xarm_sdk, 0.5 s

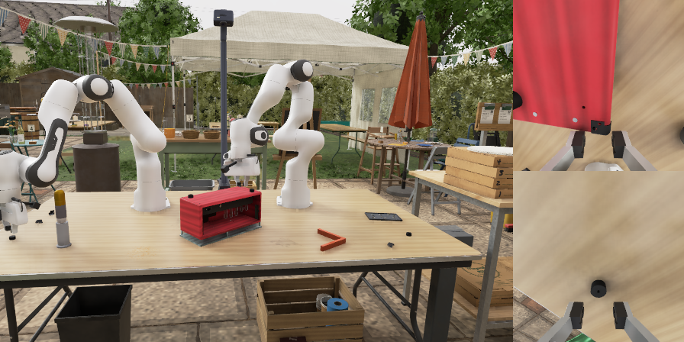R 423 -803 802, 0 0 -100, 63 78 0, 32. L 266 64 926, 19 3 -98, -78 -60 -17, 29. Camera 1767 -81 1281, -97 14 -19, 13 99 2
right.set_servo_cartesian([422.7, -803.0, 801.8, 179.9, 0.1, 140.9])
right.set_gripper_position(342)
left.set_servo_cartesian([266.5, 64.0, 925.7, -170.0, -5.3, -53.5])
left.set_gripper_position(308)

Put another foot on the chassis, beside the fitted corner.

right.set_servo_cartesian([422.5, -802.9, 780.0, 179.9, 0.1, 134.7])
left.set_servo_cartesian([266.3, 63.9, 925.9, -170.0, -5.3, -53.5])
